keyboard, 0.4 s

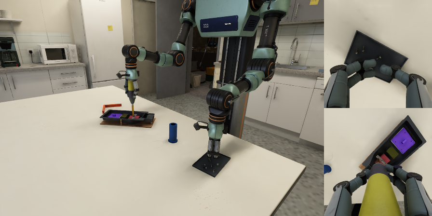R -168 281 966, -2 100 0, -63 -1 78, 28, tips 0 -23 146, 12 22 146, -12 22 146. L 204 425 608, -1 100 1, 28 -1 96, 7, tips 0 13 130, 12 -12 131, -12 -12 130. Base. Camera 1221, 0 35 94, 100 0 0

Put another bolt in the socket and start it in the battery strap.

R> a4 f4 s5 x15 L> x1
